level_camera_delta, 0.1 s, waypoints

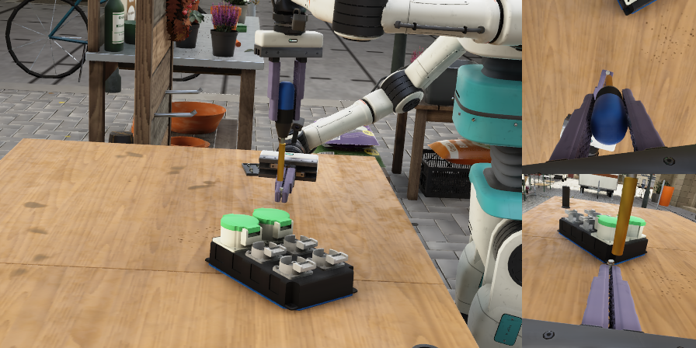R 74 539 1735, -12 18 -98, -99 0 12, 3. L 69 365 1730, 0 100 0, -95 0 -31, 36. Base. Camera 1363, 2 27 96, 100 -6 0

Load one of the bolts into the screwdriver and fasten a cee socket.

R499499495500500500497 L500504500500501501464 B500500500
